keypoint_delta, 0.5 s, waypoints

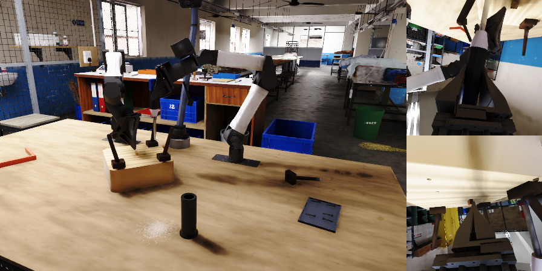R -252 359 983, 60 67 -45, 60 0 80, 0. L -184 185 1053, -88 45 -16, 18 0 -98, 33. Camera 1220, 0 30 95, 100 -2 0

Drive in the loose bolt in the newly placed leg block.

R500500500500500500500500500 L501505499498500510502499491
